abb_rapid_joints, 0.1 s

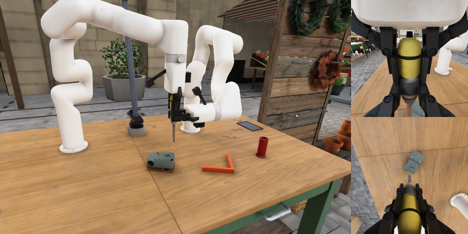R joints 28 10 22 96 -4 75 145, 413 55 285, -1 -1 -100, -100 9 0, 31. L joints -51 12 56 141 83 82 -147, 413 65 237, -9 -100 -1, -100 9 1, 31. Camera 1054 -230 480, -86 39 -33, 41 91 3
T_ROB_R: MoveAbsJ [27.8,9.8,21.8,96.3,-3.9,75.3,145.4], vmax, fine, tool0;
T_ROB_R: g_MoveTo 31.0;
T_ROB_L: MoveAbsJ [-51.4,11.9,55.8,141.0,83.3,81.8,-146.9], vmax, fine, tool0;
T_ROB_L: g_MoveTo 30.7;

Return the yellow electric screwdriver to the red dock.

T_ROB_R: MoveAbsJ [27.9,9.8,21.9,96.1,-4.0,75.5,145.5], vmax, fine, tool0;
T_ROB_R: g_MoveTo 54.2;
T_ROB_L: MoveAbsJ [-51.4,11.9,55.8,141.0,83.3,81.8,-146.8], vmax, fine, tool0;
T_ROB_L: g_MoveTo 0.0;
